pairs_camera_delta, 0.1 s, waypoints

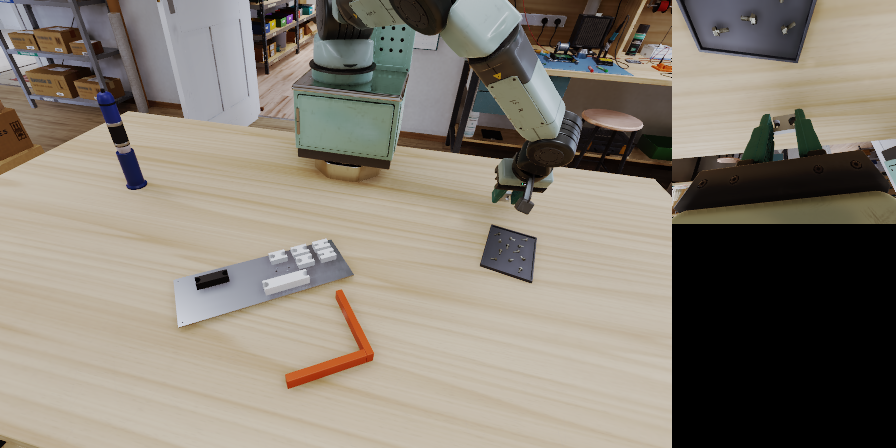R 388 -64 809, 7 36 93, -99 -9 12, 31. Camera 1247, 3 -79 -61

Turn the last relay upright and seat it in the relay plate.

position x=+6 y=-9 z=-5 rotation rx=-4.9 ry=+9.4 rz=-4.1 grip=-13
